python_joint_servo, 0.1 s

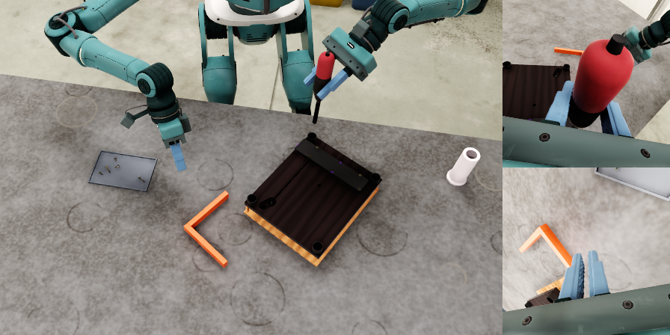R joints 66 58 -64 111 -116 74 125, 520 -240 836, 46 14 -88, -85 -22 -48, 8. L joints 87 56 -71 120 -89 44 6, 471 69 1014, 44 -75 -50, -86 -51 1, 34. Torso joints 267. Base. Camera 1181 -144 1830, -54 6 -84, 10 100 0
right.servo_j([1.144, 1.014, -1.120, 1.941, -2.020, 1.299, 2.190])
right.gripper.move(0.008)
left.servo_j([1.515, 0.985, -1.243, 2.099, -1.554, 0.773, 0.110])
left.gripper.move(0.034)
torso.move(0.267)
base.move(0.000, 0.000, 0.000)

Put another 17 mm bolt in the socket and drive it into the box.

right.servo_j([1.124, 1.042, -1.074, 1.883, -1.931, 1.330, 2.350])
right.gripper.move(0.009)
left.servo_j([1.517, 0.985, -1.242, 2.100, -1.554, 0.774, 0.111])
left.gripper.move(0.010)
